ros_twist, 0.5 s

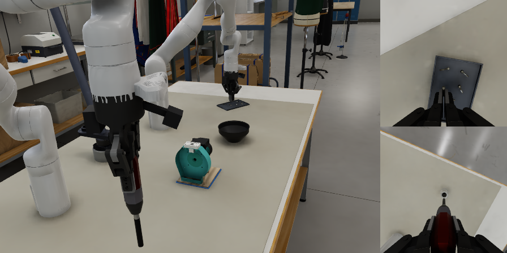R 513 -510 322, 0 1 -100, 38 -92 -1, 30. L 278 719 44, 0 0 -100, 90 -43 0, 2. Camera 821 -890 605, -41 82 -39, 90 42 -6

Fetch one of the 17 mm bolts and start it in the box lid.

right_twist: {linear: {x: 0.000, y: 0.003, z: 0.004}, angular: {x: 0.00, y: 0.00, z: -0.01}}
right_gripper: {position: 0.000}
left_twist: {linear: {x: 0.000, y: -0.002, z: 0.019}, angular: {x: 0.00, y: 0.00, z: -0.01}}
left_gripper: {position: 0.000}
